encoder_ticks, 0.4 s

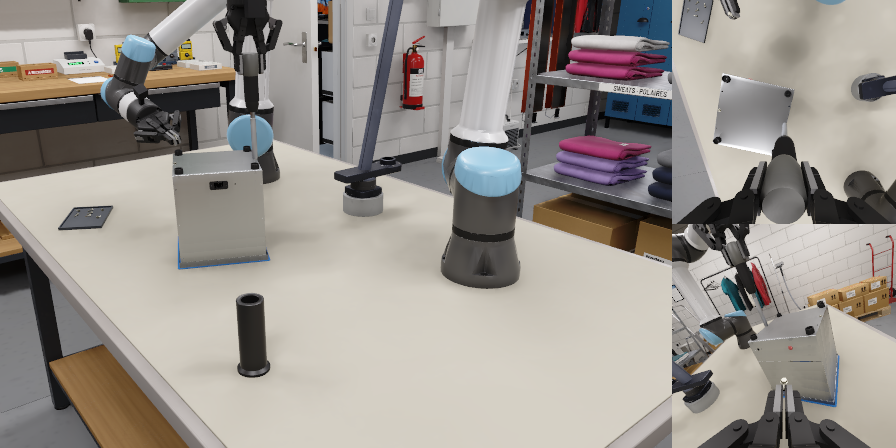R joints -32 -5 132 60 40 39, 377 -246 957, -9 96 -26, 94 0 -33, 2. L joints 40 -6 90 84 90 118, 321 30 1146, 1 1 -100, -98 21 -1, 34. Camera 964 1124 1275, -58 -74 -35, -79 62 0
1681,1991,3549,2736,2508,2488,2,2502,1985,3069,3007,3077,3389,34

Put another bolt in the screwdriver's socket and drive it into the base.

1681,1991,3549,2736,2508,2488,0,2498,1991,3010,2954,3077,3385,24
